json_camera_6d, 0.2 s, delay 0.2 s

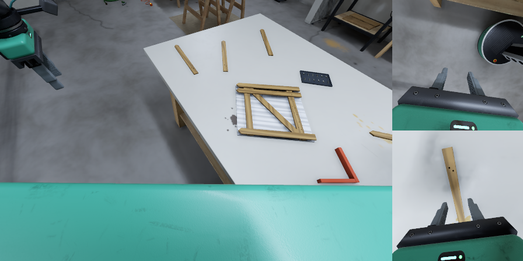R 907 22 570, -1 52 85, -29 82 -50, 50. L -385 -145 424, 0 51 86, 49 75 -45, 50. Base. Camera 567, 0 -52 -85
{"right": {"position": [0.907, 0.022, 0.570], "rotation": [0.957, 0.253, -0.144, -0.291, 0.815, -0.501], "gripper": 0.050}, "left": {"position": [-0.385, -0.145, 0.424], "rotation": [0.870, -0.422, 0.254, 0.492, 0.747, -0.447], "gripper": 0.050}, "base": [0.000, 0.000, 0.000]}

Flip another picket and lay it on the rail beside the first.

{"right": {"position": [0.905, 0.029, 0.585], "rotation": [0.957, 0.253, -0.144, -0.291, 0.815, -0.501], "gripper": 0.050}, "left": {"position": [-0.385, -0.145, 0.424], "rotation": [0.870, -0.422, 0.254, 0.492, 0.747, -0.447], "gripper": 0.050}, "base": [0.000, 0.000, 0.000]}
